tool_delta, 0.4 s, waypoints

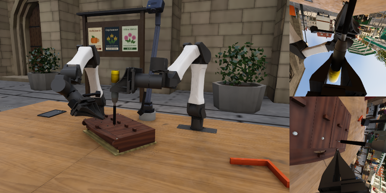R -179 253 840, 71 61 -34, 59 -79 -19, 2. L -124 135 833, -99 -4 15, -15 -3 -99, 29. Camera 368, 0 19 98, 100 -1 0

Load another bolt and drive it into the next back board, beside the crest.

R500500500500500500498 L507502501500501498495
